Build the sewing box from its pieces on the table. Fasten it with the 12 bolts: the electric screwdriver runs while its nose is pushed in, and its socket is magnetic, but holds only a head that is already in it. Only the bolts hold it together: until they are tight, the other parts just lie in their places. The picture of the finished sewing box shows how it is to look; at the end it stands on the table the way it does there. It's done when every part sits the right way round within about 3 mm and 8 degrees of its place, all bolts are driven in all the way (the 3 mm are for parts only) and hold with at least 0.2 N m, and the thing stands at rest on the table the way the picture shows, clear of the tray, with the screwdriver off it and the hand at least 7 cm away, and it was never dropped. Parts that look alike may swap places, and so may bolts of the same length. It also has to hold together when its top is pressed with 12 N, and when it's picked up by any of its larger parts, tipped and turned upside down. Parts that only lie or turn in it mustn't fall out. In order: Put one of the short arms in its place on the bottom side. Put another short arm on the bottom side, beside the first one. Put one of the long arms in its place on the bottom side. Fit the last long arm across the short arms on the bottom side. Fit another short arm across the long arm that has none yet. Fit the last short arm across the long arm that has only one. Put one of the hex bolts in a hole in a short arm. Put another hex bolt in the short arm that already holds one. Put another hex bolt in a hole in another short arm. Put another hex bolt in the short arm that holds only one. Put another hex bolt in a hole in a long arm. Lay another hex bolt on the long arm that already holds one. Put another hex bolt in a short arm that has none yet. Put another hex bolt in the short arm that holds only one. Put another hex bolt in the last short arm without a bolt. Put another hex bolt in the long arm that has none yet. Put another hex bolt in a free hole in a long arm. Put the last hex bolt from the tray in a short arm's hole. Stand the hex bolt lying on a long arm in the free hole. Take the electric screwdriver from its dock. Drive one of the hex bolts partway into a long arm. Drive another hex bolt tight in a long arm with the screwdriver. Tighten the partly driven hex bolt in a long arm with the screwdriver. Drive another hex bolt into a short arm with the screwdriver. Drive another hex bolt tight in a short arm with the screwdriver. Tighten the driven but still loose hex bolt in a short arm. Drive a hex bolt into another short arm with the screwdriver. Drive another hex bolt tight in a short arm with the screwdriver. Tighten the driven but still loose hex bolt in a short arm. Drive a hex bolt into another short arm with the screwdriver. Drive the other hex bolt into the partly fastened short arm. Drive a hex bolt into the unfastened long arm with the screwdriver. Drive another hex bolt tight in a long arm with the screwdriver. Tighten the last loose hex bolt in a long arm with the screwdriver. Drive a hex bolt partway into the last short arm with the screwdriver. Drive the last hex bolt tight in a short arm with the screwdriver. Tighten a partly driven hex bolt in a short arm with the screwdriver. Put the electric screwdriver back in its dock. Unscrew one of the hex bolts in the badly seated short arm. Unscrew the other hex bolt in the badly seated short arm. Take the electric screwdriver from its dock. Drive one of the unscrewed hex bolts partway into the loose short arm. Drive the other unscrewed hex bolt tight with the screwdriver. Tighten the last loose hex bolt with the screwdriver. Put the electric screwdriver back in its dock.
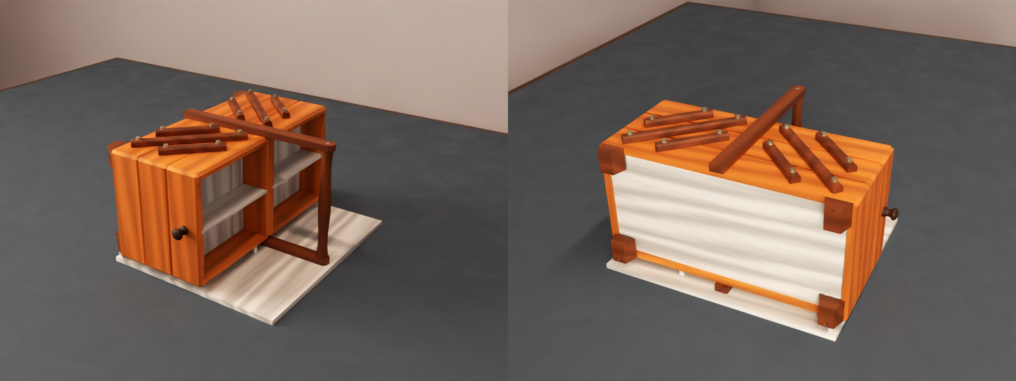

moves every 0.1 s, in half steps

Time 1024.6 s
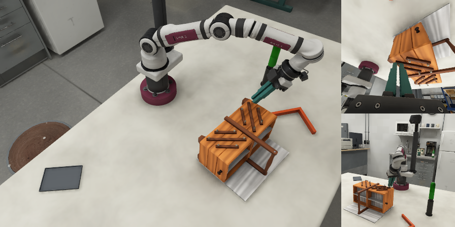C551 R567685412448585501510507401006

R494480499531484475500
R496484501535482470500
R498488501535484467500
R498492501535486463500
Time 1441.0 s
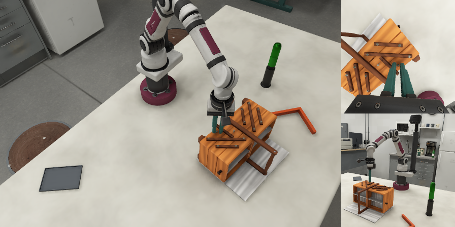C551 R530689381500600501400499508017

hold
hold
hold
hold
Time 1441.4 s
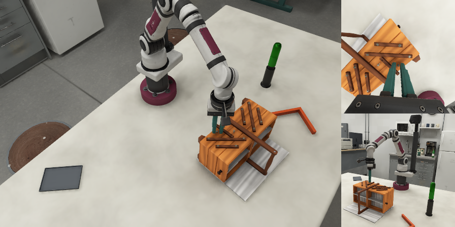C551 R530689381500600501400500508012

hold
hold
hold
hold
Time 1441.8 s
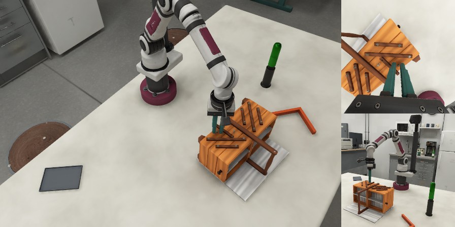C551 R530689381500600501400500509012

hold
R500500500500502500500
R498502501500526500500
R498502501500558500500
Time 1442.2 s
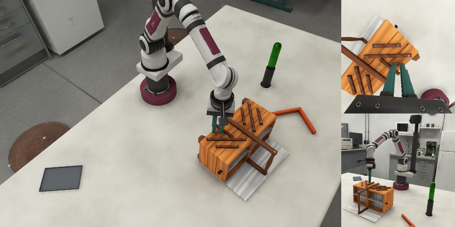C551 R530689381500600501402500522012

R500500500500578500500
R501500502500582500500
R501500502500582500500
R500500500500584500500
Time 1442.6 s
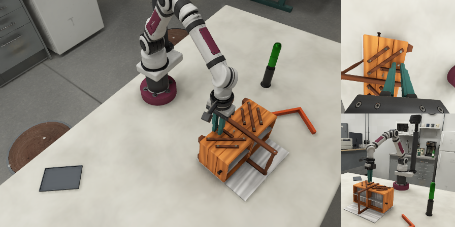C551 R530689382501600500433500574012

R499500498500584500500
R499502498500582500500
R500502500500584500500
R501500502500584500500
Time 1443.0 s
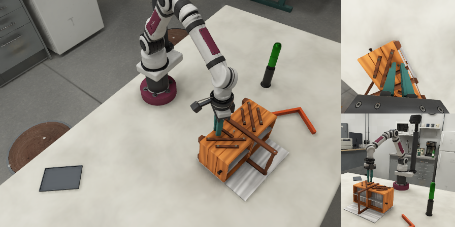C551 R530689382501600499481501598012

R501498502500584500500
R501498502502584499500
R500500500502582499500
R499500498500582500500
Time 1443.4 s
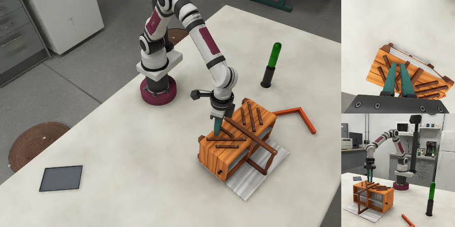C551 R530689382501600499548500587012

R499498498500582500500
R500498500500584500500
R500500500500584500500
R500502500500582500500
